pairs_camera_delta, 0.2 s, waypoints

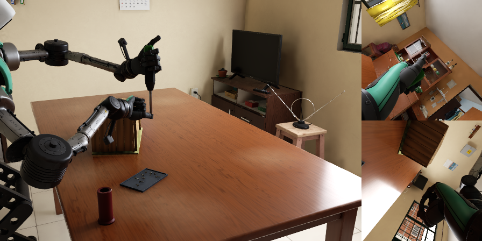R -98 -17 1298, 88 12 45, -43 -19 88, 0, tips 18 40 107, 19 53 108, 7 45 63, -10 43 56, -22 42 51. L -110 -211 1180, 1 4 -100, -98 20 0, 0, tips 66 -95 78, 21 -43 88, 5 -33 78, -11 -34 77, -29 -47 78. Base. Camera 582, 0 -95 -30

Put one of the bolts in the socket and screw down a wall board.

R: position x=+0 y=-1 z=+0 rotation rx=+0.0 ry=+0.0 rz=-0.1 grip=+1 thumb thumb_x=-1 thumb_y=+3 thumb_z=-1 index index_x=+1 index_y=-6 index_z=-4 middle middle_x=+0 middle_y=+0 middle_z=+0 ring ring_x=+0 ring_y=+0 ring_z=+0 little little_x=+0 little_y=+0 little_z=+0 | L: position x=-1 y=+0 z=-2 rotation rx=+0.5 ry=-1.6 rz=-0.8 thumb thumb_x=-2 thumb_y=+0 thumb_z=+1 index index_x=+0 index_y=+1 index_z=-2 middle middle_x=+0 middle_y=-1 middle_z=-5 ring ring_x=+0 ring_y=-1 ring_z=-3 little little_x=+0 little_y=+0 little_z=+0 | base forward=+0 left=+0 turn_left=+0.0
